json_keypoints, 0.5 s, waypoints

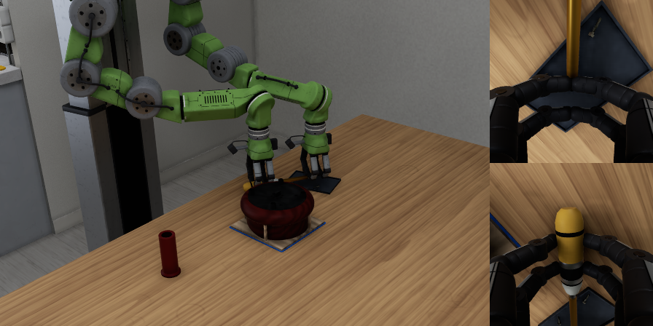R 395 56 32, 1 -1 -100, -74 67 -1, 22, tips 19 -20 145, 18 18 145, -18 19 144, -18 -20 145. L 508 182 23, 0 0 -100, -75 67 0, 0, tips 18 6 130, 18 -7 130, -18 -6 129, -18 6 129. Base. Camera 1258 -1321 883, -50 75 -43, 84 54 -4
{"right": {"points": [394.3, 56.7, 152.5, 410.7, 41.4, 32.7, 379.3, 69.9, 32.2], "thumb": [18.6, -20.0, 144.9], "index": [18.4, 18.4, 144.6], "middle": [-18.4, 18.8, 144.5], "ring": [-18.4, -19.5, 145.1]}, "left": {"points": [507.8, 181.8, 142.9, 500.3, 188.3, 22.9, 515.2, 175.0, 22.9], "thumb": [18.4, 6.5, 129.8], "index": [18.4, -6.5, 129.9], "middle": [-18.4, -5.8, 129.1], "ring": [-18.4, 6.0, 128.9]}, "base": [0.0, 0.0, 0.000]}

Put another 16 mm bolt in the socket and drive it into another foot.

{"right": {"points": [393.0, 54.1, 154.7, 403.2, 43.7, 34.7, 382.5, 62.1, 34.6], "thumb": [18.4, 7.0, 131.3], "index": [18.4, -19.3, 122.9], "middle": [-18.4, -18.8, 122.8], "ring": [-18.4, 20.5, 121.4]}, "left": {"points": [508.7, 183.1, 142.1, 499.6, 190.0, 22.1, 515.9, 175.3, 22.1], "thumb": [18.3, 8.6, 130.1], "index": [18.4, -8.6, 130.2], "middle": [-18.4, -7.9, 129.3], "ring": [-18.4, 8.1, 129.2]}, "base": [0.0, 0.3, 0.000]}
